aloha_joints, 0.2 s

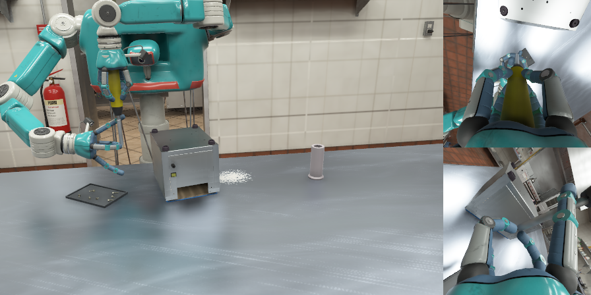R joints 34 37 -50 78 142 -51 -23, 448 -69 895, 1 99 -12, 98 2 20, 5, tips 0 -9 112, 84 0 118, 0 9 112, -78 0 121. L joints 99 11 -76 67 -83 89 139, 448 -68 1042, -1 0 -100, 43 90 0, 25, tips 0 18 122, 19 0 123, 0 -20 122, -19 0 123. Torso joints 489. Base. Camera 1456 86 1229, -93 13 -33, 14 99 -2
[1.726, 0.199, -1.326, 1.173, -1.441, 1.552, 2.434, 0.20, 0.000, 0.018, 0.122, 0.019, 0.000, 0.123, 0.000, -0.020, 0.122, -0.019, 0.000, 0.123, 0.587, 0.648, -0.876, 1.367, 2.473, -0.885, -0.396, 0.04, 0.000, -0.009, 0.112, 0.084, 0.000, 0.118, 0.000, 0.009, 0.112, -0.078, 0.000, 0.121, 0.489, 0.000, 0.000, 0.000]

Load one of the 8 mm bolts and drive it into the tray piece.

[1.728, 0.210, -1.323, 1.188, -1.438, 1.555, 2.438, 0.08, 0.000, -0.007, 0.106, -0.018, -0.005, 0.096, -0.002, 0.019, 0.088, 0.020, -0.004, 0.093, 0.582, 0.659, -0.868, 1.368, 2.474, -0.897, -0.402, 0.05, 0.000, -0.010, 0.112, 0.089, 0.000, 0.115, 0.000, 0.010, 0.112, -0.089, 0.000, 0.114, 0.489, 0.000, 0.000, 0.000]
